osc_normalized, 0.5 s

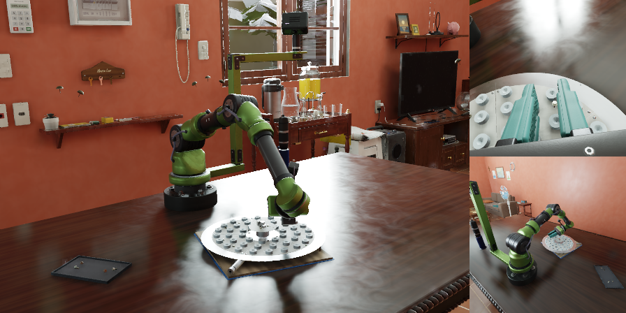R 382 45 822, -73 56 -40, 61 79 1, 24. Camera 1256 -786 1228, -77 60 -21, 62 79 -3

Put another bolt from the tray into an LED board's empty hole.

[-0.067, -0.468, 0.170, 0.038, -0.387, 0.127, 0.49]
